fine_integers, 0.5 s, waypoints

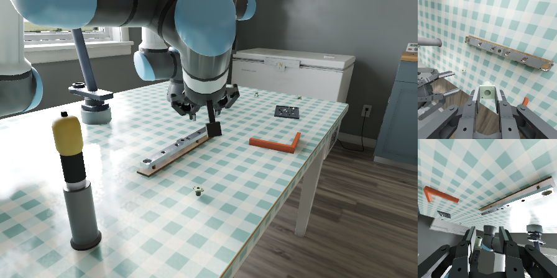R 521 -96 159, -41 62 -67, -74 -65 -15, 42. L 455 30 195, 13 -40 -91, -29 86 -42, 25. Camera 843 -585 342, -49 78 -39, 84 54 3
52066,-9560,15894,-23241,9602,9233,4162,45550,2994,19495,-4943,29615,-6609,2547

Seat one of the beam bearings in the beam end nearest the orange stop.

56228,-13063,13186,-28756,2605,4646,4490,40570,9982,13400,-1518,31287,-1226,1576
